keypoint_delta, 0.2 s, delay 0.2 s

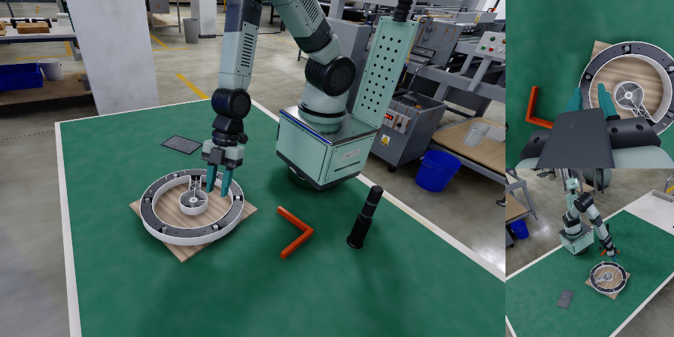R -62 466 549, -12 93 -35, -94 0 34, 31. Camera 616, 4 58 81, 100 -6 0

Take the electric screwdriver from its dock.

R584472467512507515501507520
